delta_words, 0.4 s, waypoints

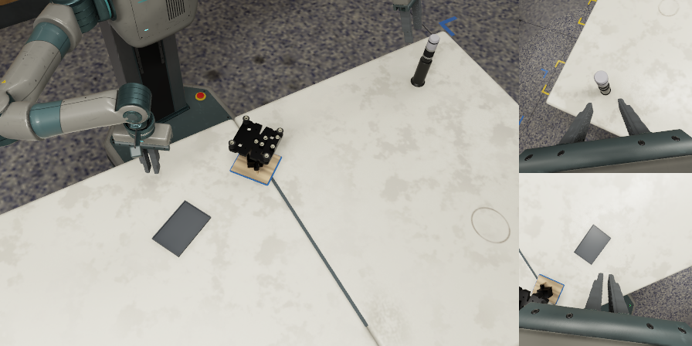R -260 1163 738, 0 100 0, -99 0 10, 12. L 495 1177 1253, 30 94 -18, -53 1 -85, 60. Base. Camera 2128, 1 85 53, 100 -1 0

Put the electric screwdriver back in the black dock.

R right 0 tipaway 0 L left 4 up 4 away 2 cw 1 tipleft 1 B500500500
